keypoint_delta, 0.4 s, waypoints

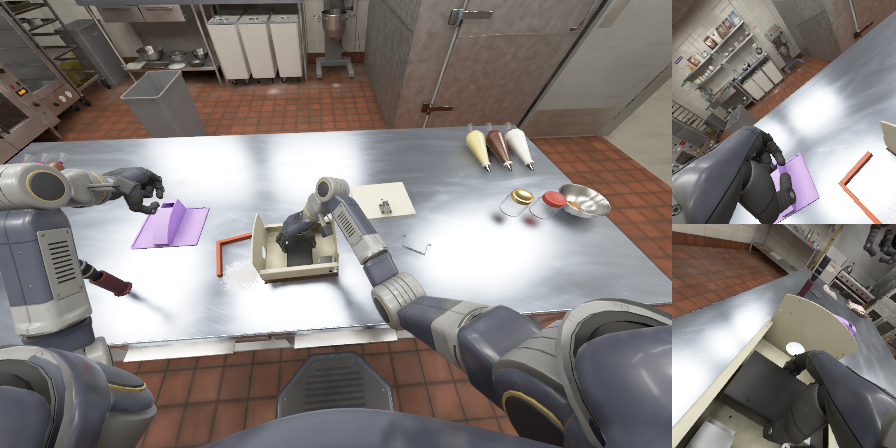R -116 616 366, 2 100 -7, -99 1 -12, 70, tips 15 4 125, 23 89 126, 6 89 125, -10 43 56, -22 41 51. L -429 410 366, -1 99 14, 7 14 -99, 3, tips 18 -34 106, 18 -60 108, 6 -44 74, -10 -40 66, -21 -39 60. Base. Camera 672, 0 80 59, 100 0 0

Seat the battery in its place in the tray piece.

R500502500486500498514500502t502536495i499482499m500481497r500500500l500500500 L501501500499499504500500496t500500500i500501500m500500499r500499499l500500500 B500500500
